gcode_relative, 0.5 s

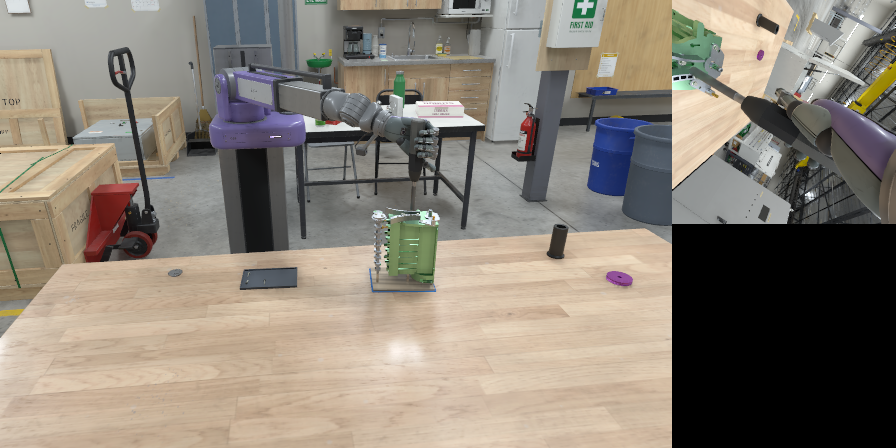R 829 466 344, 94 18 -29, -21 97 -10, 0, tips 65 96 79, 21 43 88, 5 33 81, -11 30 76, -28 39 72. Base. Camera 1833 150 659, -90 9 -42, 11 99 -1

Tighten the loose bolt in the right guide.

G91 G1 X0.5 Y-4.5 Z20.2 A-4.1 B4.4 C-4.5 S0.0
